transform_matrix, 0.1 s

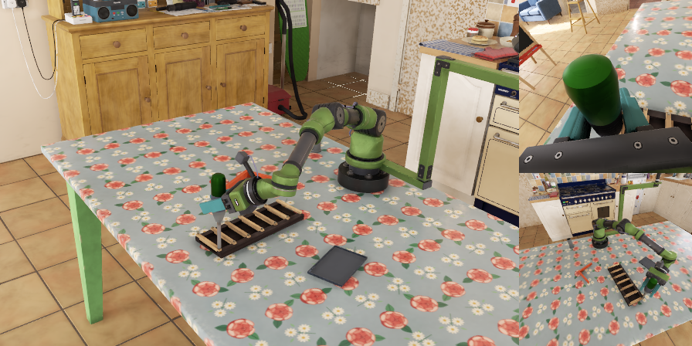R 640 85 150, 45 -77 -45, -86 -50 -1, 42. Camera 1245 1129 814, -53 -73 -43, -82 58 2
matrix: 0.215 -0.865 0.454 0.640 -0.397 -0.502 -0.768 0.085 0.892 -0.015 -0.451 0.150; gripper: 0.042

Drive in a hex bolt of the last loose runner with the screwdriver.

matrix: 0.223 -0.865 0.449 0.640 -0.387 -0.501 -0.774 0.083 0.895 -0.001 -0.446 0.144; gripper: 0.033
